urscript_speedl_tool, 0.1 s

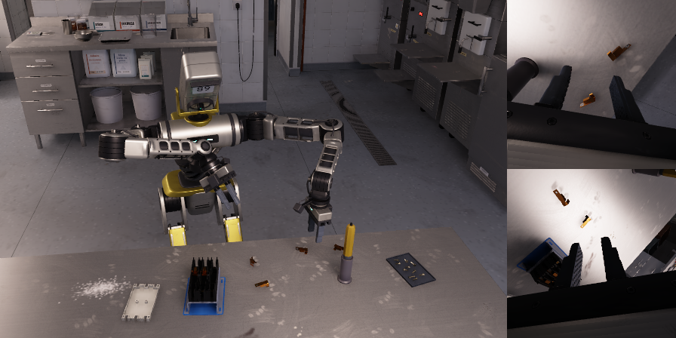R -71 880 1332, 50 76 -42, 81 -58 -9, 26. L 209 990 1311, -4 100 1, -31 -2 95, 52. Base. Camera 1864, 0 49 87, 100 0 0

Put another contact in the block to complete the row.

speedl(in_tool([-0.002, 0.039, 0.029, -0.02, 0.12, 1.49]), a=5) # right
rq_move(194) # right
speedl(in_tool([-0.194, -0.018, 0.041, -0.02, -0.01, -1.28]), a=5) # left
rq_move(135) # left
set_base([0.000, 0.000, 0.00])
